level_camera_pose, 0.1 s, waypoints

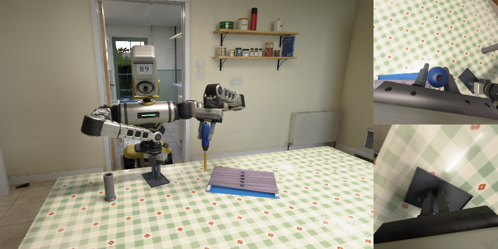R -157 539 1056, 0 100 0, 94 0 -35, 11. L 75 288 906, -21 87 -45, -90 1 43, 34. Base. Camera 554, 0 25 97, 100 0 0
R461635514500600500594500465011 L519572476479587455410501543034 B500500500

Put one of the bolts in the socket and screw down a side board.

R461635514500600500594500466000 L518572477479587455410501543000
